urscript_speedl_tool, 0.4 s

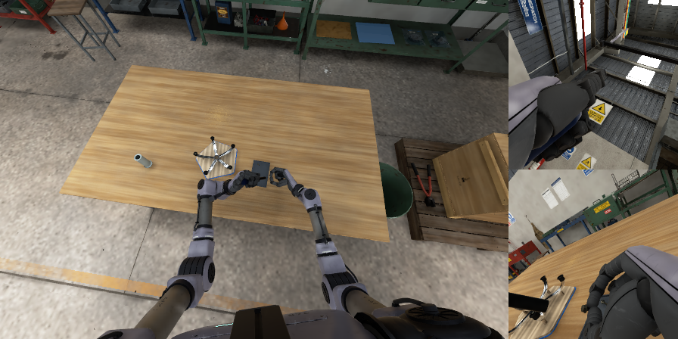R 75 791 269, -92 38 12, 12 -4 99, 0, tips 15 40 108, 21 52 109, 5 44 67, -12 41 60, -27 39 54. L 13 583 153, 78 -34 -52, -21 64 -74, 0, tips 66 -94 79, 21 -42 74, 5 -40 73, -11 -37 71, -28 -44 73. Base. Camera 890, 0 93 36, 100 0 0

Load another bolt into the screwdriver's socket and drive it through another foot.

speedl(in_tool([0.042, -0.014, -0.002, -0.07, 0.05, 0.11]), a=5) # right
rq_move(255) # right
set_thumb([0.000, 0.000, 0.000]) # right
set_index([0.000, 0.000, 0.000]) # right
set_middle([0.000, 0.000, 0.000]) # right
set_ring([0.000, 0.000, 0.000]) # right
set_little([0.000, 0.000, 0.000]) # right
speedl(in_tool([0.000, 0.000, 0.000, 0.00, 0.00, 0.00]), a=5) # left
rq_move(255) # left
set_thumb([0.000, 0.000, 0.000]) # left
set_index([0.000, 0.000, 0.000]) # left
set_middle([0.000, 0.000, 0.000]) # left
set_ring([0.000, 0.000, 0.000]) # left
set_little([0.000, 0.000, 0.000]) # left
set_base([0.000, 0.000, 0.000])
